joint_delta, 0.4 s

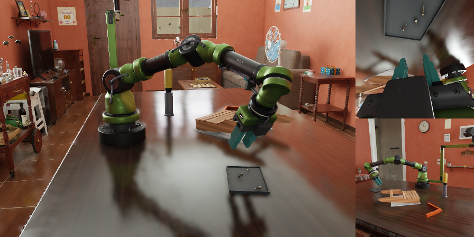R joints 31 66 -45 50 -84 -139 -118, 341 -326 82, -22 49 -84, -95 -30 7, 36. Camera 73 -1130 382, 11 96 -27, 99 -12 -2

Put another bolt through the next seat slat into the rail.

R603576570356534427529500
